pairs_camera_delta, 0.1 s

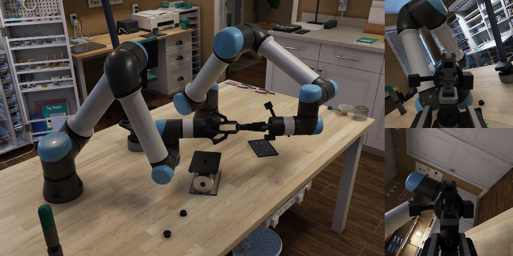R 151 -3 1410, 100 -3 1, 3 100 3, 23. L 195 -3 1411, -100 3 -1, -1 -3 100, 40. Camera 855, -2 -89 -45

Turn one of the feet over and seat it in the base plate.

R: position x=-3 y=+0 z=+0 grip=-22 | L: position x=+0 y=+0 z=+0 grip=-1
